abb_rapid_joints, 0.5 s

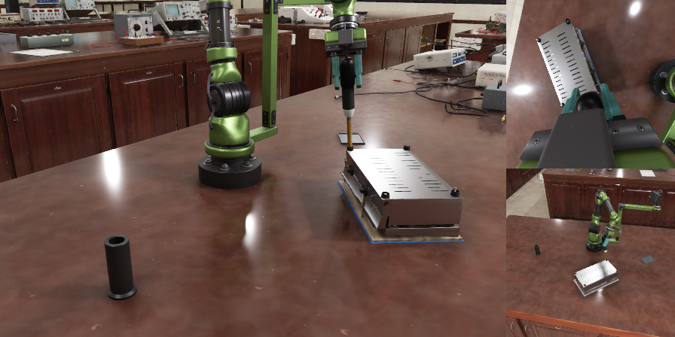R joints 15 -17 47 116 -38 83 74, 271 117 270, 30 -31 -90, -86 -49 -12, 39. Camera 789 -906 479, -58 74 -35, 79 62 0
MoveAbsJ [14.6,-16.6,46.8,116.4,-37.8,83.0,73.5], vmax, fine, tool0;
g_MoveTo 39.2;

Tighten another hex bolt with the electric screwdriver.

MoveAbsJ [15.2,-14.9,48.7,115.4,-39.9,84.7,74.3], vmax, fine, tool0;
g_MoveTo 29.2;
